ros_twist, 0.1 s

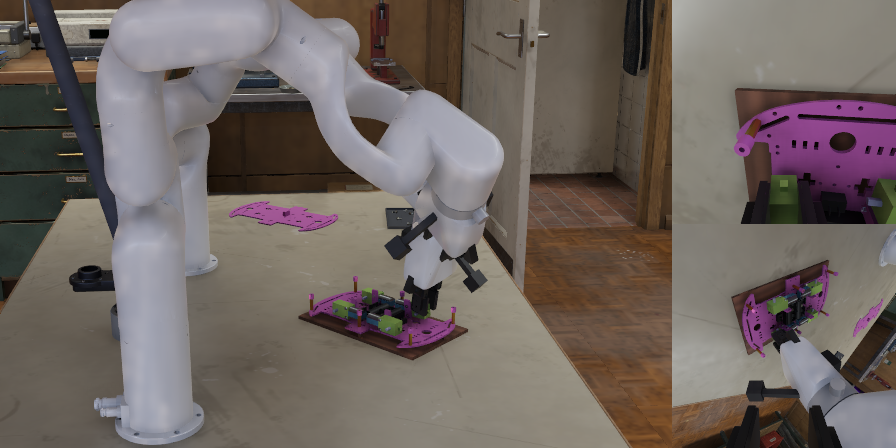R 481 -233 235, 1 75 -66, -50 58 64, 34. L 492 -32 59, -6 24 -97, -72 -68 -12, 18. Camera 208 -1636 709, 8 95 -30, 100 -8 0

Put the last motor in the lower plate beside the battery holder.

right_twist: {linear: {x: 0.000, y: 0.000, z: 0.000}, angular: {x: 0.00, y: 0.00, z: 0.00}}
right_gripper: {position: 0.034}
left_twist: {linear: {x: 0.000, y: 0.000, z: 0.000}, angular: {x: 0.00, y: 0.00, z: 0.00}}
left_gripper: {position: 0.009}
